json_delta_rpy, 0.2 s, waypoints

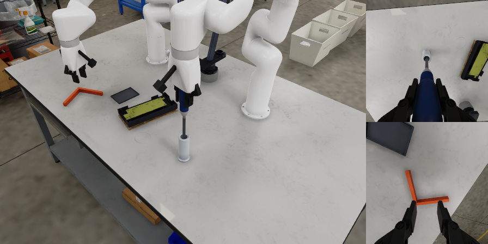R 549 -289 135, 0 0 -100, 94 34 0, 40. L 486 296 283, -1 -1 -100, -7 -100 1, 34. Camera 1011 800 818, -54 -52 -66, -70 72 0

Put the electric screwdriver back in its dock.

{"right": {"position": {"x": -0.5, "y": 0.7, "z": 0.0}}, "left": {"position": {"x": -0.5, "y": -0.9, "z": -21.6}, "grip": 0.00}}
